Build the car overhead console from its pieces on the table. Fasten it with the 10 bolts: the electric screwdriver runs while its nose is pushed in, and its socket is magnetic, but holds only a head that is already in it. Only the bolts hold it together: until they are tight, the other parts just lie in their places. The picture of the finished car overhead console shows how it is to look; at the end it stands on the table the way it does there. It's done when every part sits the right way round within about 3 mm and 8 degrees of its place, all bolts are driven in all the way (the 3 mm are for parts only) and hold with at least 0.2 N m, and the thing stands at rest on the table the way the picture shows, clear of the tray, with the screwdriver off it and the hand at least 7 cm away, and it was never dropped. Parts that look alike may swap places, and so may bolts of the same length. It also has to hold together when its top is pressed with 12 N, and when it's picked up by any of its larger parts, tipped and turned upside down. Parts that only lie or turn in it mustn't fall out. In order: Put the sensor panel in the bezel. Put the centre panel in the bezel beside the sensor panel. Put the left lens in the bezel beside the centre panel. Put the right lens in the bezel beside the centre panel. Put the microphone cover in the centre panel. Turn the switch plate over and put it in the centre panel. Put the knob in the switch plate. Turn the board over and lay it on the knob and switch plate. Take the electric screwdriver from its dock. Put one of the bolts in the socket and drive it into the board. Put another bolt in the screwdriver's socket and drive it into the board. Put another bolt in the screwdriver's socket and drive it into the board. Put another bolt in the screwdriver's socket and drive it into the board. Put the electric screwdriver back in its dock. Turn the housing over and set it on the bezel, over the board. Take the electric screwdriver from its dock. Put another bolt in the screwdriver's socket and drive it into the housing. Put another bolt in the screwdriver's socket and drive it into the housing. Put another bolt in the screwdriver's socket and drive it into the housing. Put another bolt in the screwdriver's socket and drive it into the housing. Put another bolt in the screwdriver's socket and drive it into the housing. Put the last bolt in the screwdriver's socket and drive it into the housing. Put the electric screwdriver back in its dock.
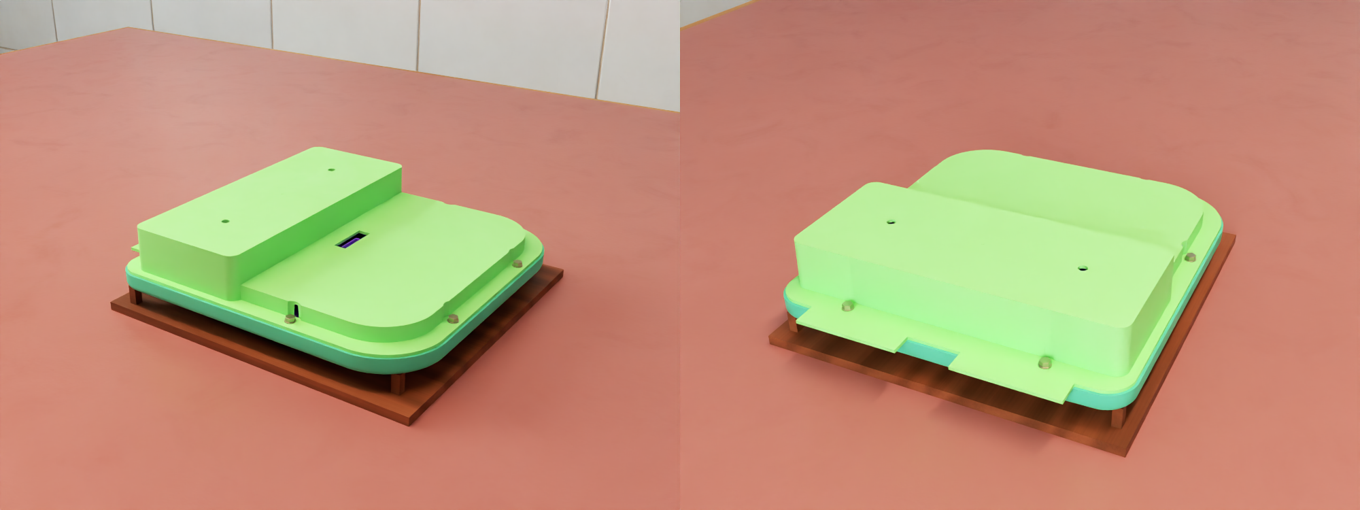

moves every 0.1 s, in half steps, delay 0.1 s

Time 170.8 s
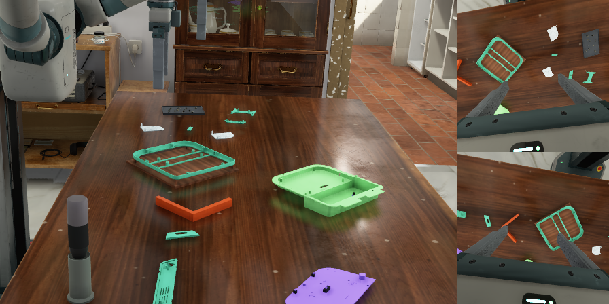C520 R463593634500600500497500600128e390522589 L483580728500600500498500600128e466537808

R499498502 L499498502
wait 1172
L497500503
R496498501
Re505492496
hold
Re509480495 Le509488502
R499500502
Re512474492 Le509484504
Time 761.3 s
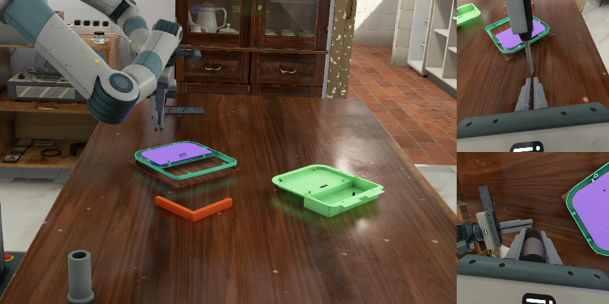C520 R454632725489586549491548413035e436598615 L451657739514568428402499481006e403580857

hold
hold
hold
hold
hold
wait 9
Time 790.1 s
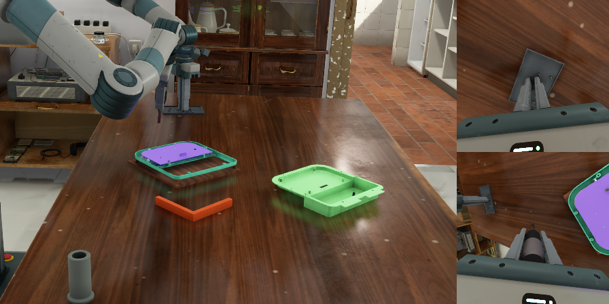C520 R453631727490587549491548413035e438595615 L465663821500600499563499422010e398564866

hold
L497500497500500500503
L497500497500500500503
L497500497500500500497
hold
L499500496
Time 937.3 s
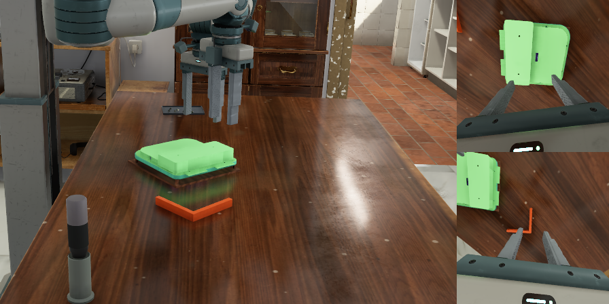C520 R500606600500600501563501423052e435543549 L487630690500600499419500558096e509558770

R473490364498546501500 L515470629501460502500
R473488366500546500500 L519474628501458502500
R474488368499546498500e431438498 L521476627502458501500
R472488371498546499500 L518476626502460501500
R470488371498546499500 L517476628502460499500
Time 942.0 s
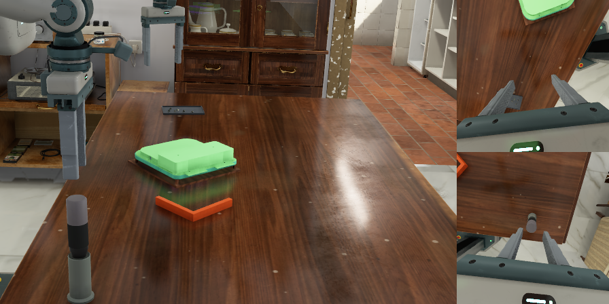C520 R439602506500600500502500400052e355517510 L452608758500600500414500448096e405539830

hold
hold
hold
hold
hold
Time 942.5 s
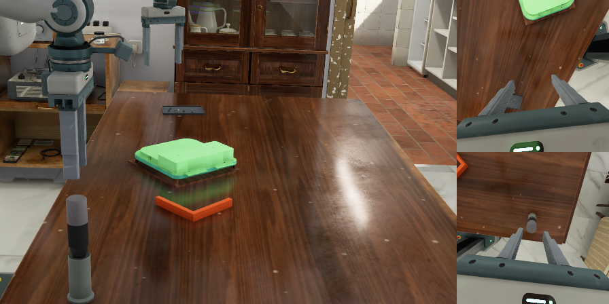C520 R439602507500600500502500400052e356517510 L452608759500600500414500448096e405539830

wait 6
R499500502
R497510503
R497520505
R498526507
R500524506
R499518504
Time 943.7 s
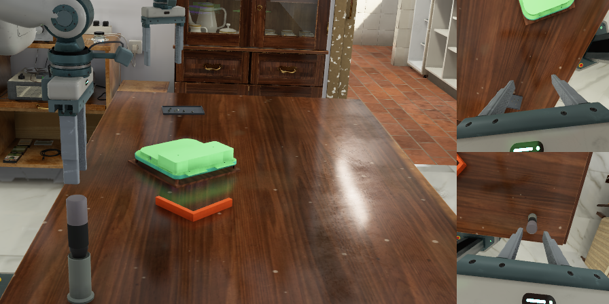C520 R439605507500600500502500400052e356517510 L452608759500600500414500448096e405539830

R499510502
R499504502
R497502503
hold
hold
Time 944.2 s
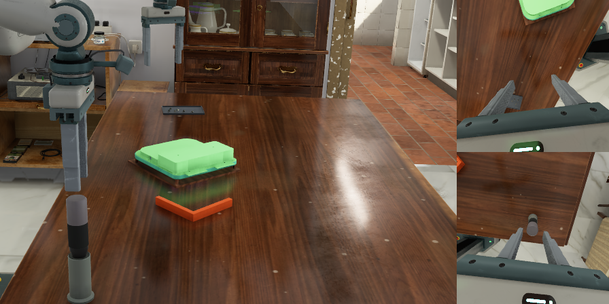C520 R439608507500600500502500400052e357518509 L452608759500600500414500448096e405539830

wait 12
R499502502
R499516502
R499536502
R498554501
R500568500
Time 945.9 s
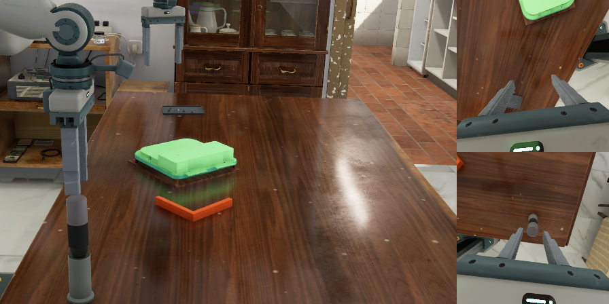C520 R439611508500600500502500400052e357518509 L452608759500600500414500448096e405539830

R498578501
R498582501500500500500
R494586502
R495588504
R494582502
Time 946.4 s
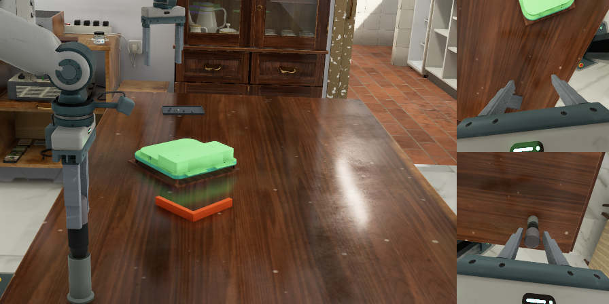C520 R439627507500600500502500400052e362523509 L452608759500600500414500448096e405539830

R496572501
R498550501
R499528504
R499510502
hold
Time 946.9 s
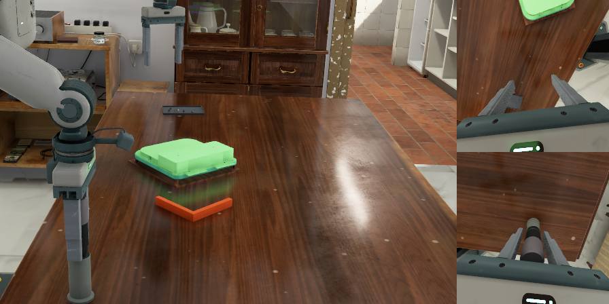C520 R439641508500600501502501400052e366529508 L452608759500600500414500448096e405539830

hold
R498498501500500500460
R498498501500500500460
R498498501500500500460
R499496504500500500490
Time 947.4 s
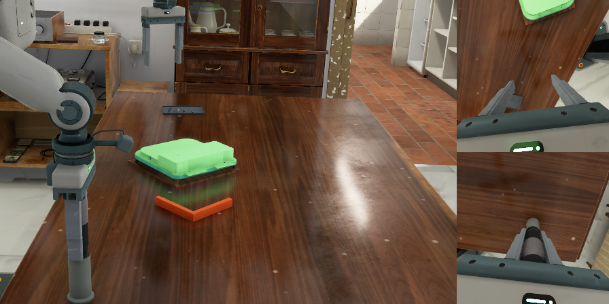C520 R439641507500600500502500400035e366529508 L452608759500600500414500448096e405539830

R499496504500500500490
R499496504500500500490
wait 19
R499482504
R499462502
R499428502
R496398499
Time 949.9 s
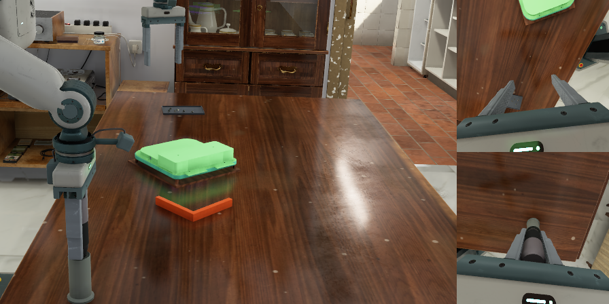C520 R439640508500600500502500400035e366528508 L452608758500600500414500448096e405539830

R496380501
R494376502e466464503
R497394503
R499418504
R501450502
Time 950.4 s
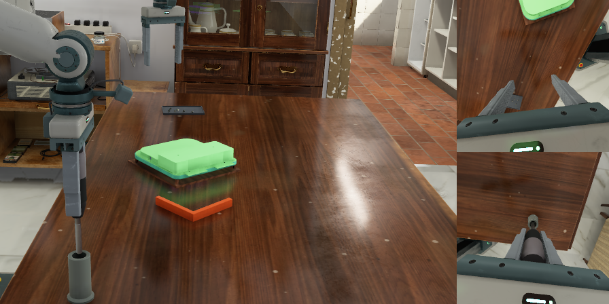C520 R439618508500600500502500400035e359520509 L452608759500600500414500448096e405539830

R501472502
hold
hold
R497496503
hold
B500501500
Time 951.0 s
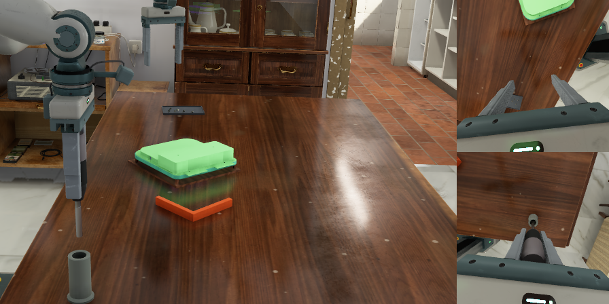C520 R439612508500600500502500400035e358519509 L452608759500600500414500448096e405539830

B500507500
B500518500
B501532500
B501545501
B501555501
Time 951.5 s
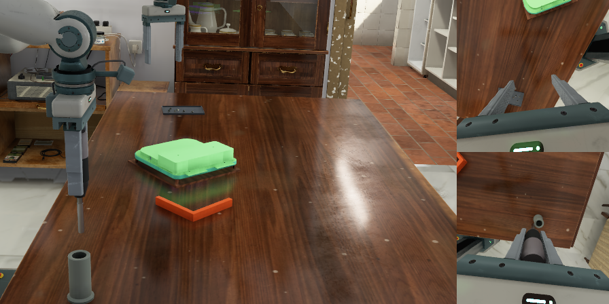C520 R439613516500600501502501400035e357519516 L452608767500600500414500449096e404539837

B501562501
B501565501
B501565501
B501561501
B501556501
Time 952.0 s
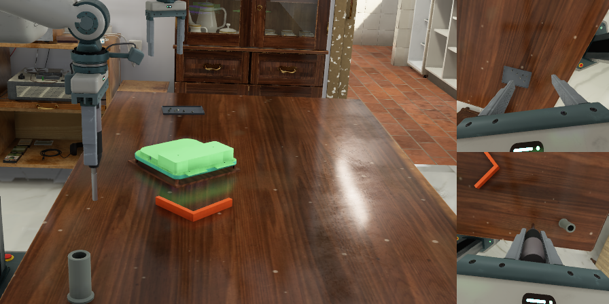C520 R438612550500600500503500400035e357519548 L450609801500600499415500448096e403539869

B501547501
B501536500
B500522500
hold
hold
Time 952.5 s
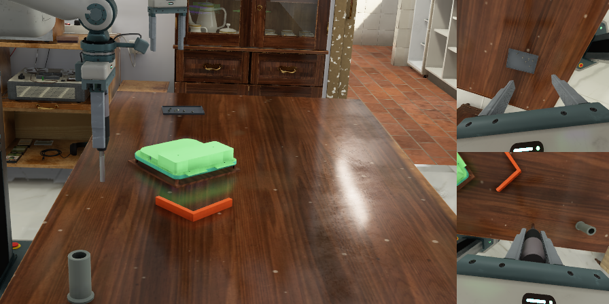C520 R438611570500600500503500400035e357519570 L449609821500600499415499448096e402539891

hold
hold
hold
hold
hold
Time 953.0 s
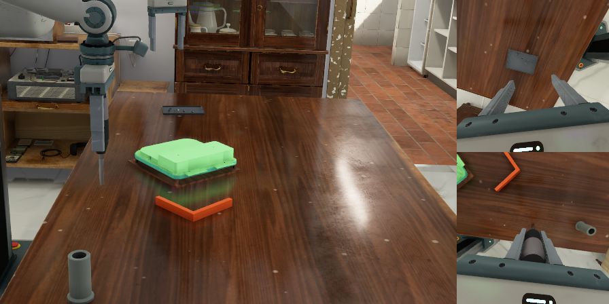C520 R438612569500600500503500400035e357519570 L449608820500600500415500448096e402539891

hold
hold
hold
hold
hold
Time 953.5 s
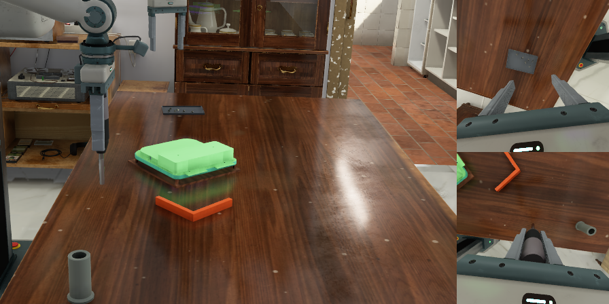C520 R438612569500600500503500400035e357519570 L449608820500600500415500448096e402539891

hold
hold
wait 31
R497496505 L499498502500500500481
R500496521502502499500 L501498502500502500500
R504498543504502499500 L504504505500504500460
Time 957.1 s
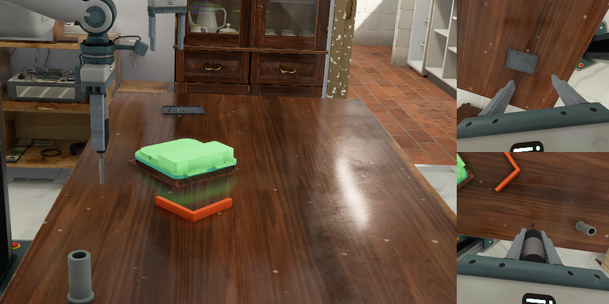C520 R438612569500600500503500400035e357519570 L449608820500600500415500448085e402539891

R509500576506504500500 L508538508500508500460
R512504603509506502500 L514580513500512500462
R514506625511508501500 L518616512500516500500
R515506635513508501500 L522630511500518500500
R514506639515508500500 L521636509499518498500e512554484
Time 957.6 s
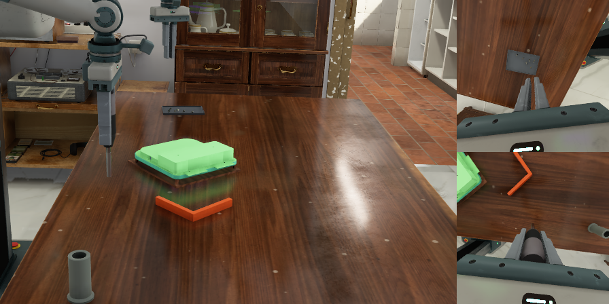C520 R440614584500600505499505400035e359521569 L452619821499600500412499453009e403544890

R515506637515508500500 L519638507499518498500
R517506634515508500500 L519634507499518498500
R520504631513508501500 L517626508499518498500
R518504632513508501500 L514602504
R516504633513508501500 L509574502499508498500
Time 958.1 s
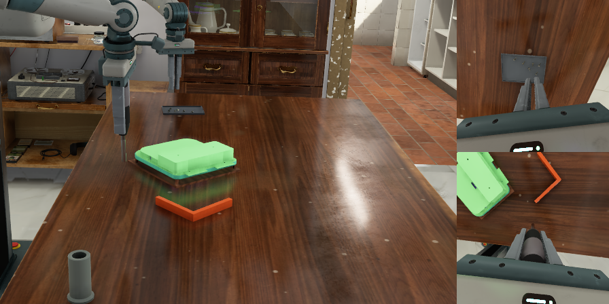C520 R443616612500599514493514401035e368529569 L456647822499600500406499465009e406555886

R513506636512508499500 L504544499
R513508636514508498500 L502522499
R515508637515508500500 L500510500
R517508636515508500500 L500504500
R517508636513506501500
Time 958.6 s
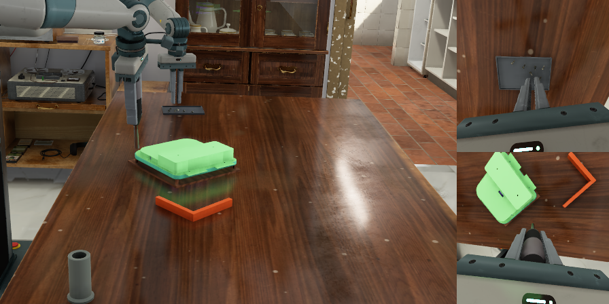C520 R447618639501597522488522403035e380542571 L458657822499600500405499468009e407560884

R519508634513506501500e589576537 L499500498
R517506634513508503500 Le508496498
R515504635513508503500
R515500637513508503500
R515504635513506501500
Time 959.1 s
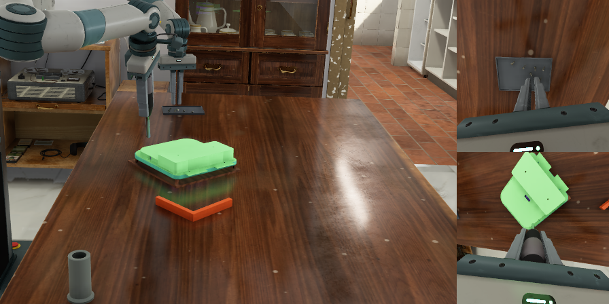C520 R450620667500595531482531407035e398558579 L458658822500600500405499468009e408560884

R514506633513508501500
R512510632513508503500
R512510632513508503500
R512510632513508503500
R514506631513508501500
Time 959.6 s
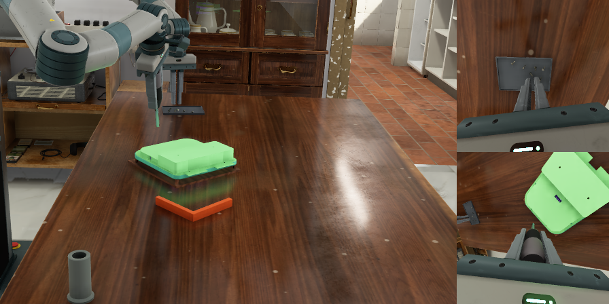C520 R453622695500592539476538411035e415573594 L458658822500600500405499468009e408560884

R514502631513508501500
R515500635513506501500
R513502636513506503500
R511512620511506501500e546546591
R507522593509506502500
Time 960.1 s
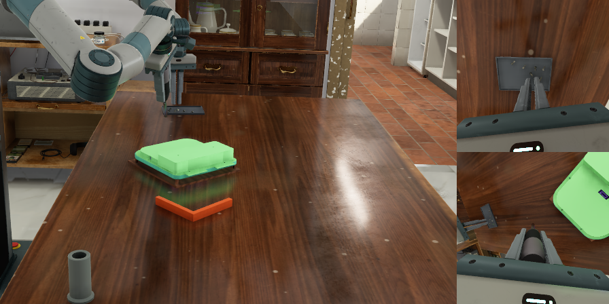C520 R456624723501588547471545416035e429586614 L458658822500600500405499468009e408560884

R505530563
R503532539 L498498499
R502524520
R500514508
hold
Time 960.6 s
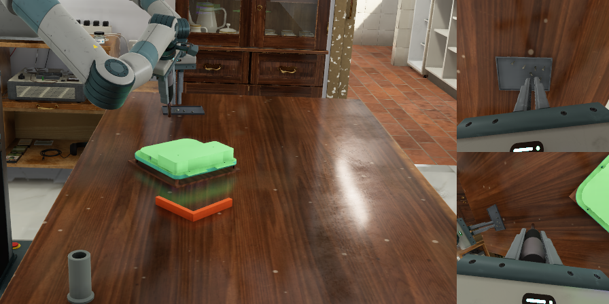C520 R458630737501586550469548418035e432593625 L458658822500600499405499468009e408560884

hold
R499498496
R499498496
hold
R498498499
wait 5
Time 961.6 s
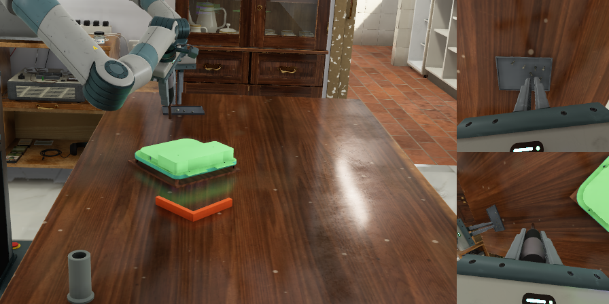C520 R458631738501586550469548418035e432593625 L458658822500600499405499468009e408560884

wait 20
L501506496
L502516493
L502520491
L502518493
L501516496
L499514496
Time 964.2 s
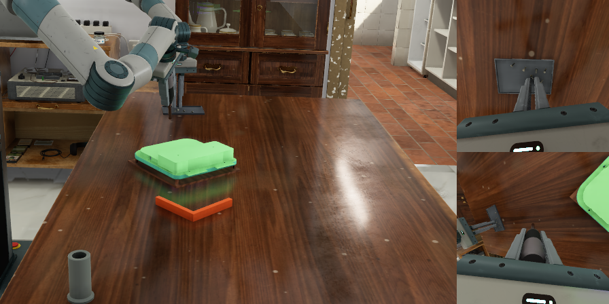C520 R458631738501586550469548418035e432593625 L459661821499600499405499468009e409561883

hold
L498506499
hold
L498500501500500500503
L498498501500500500503
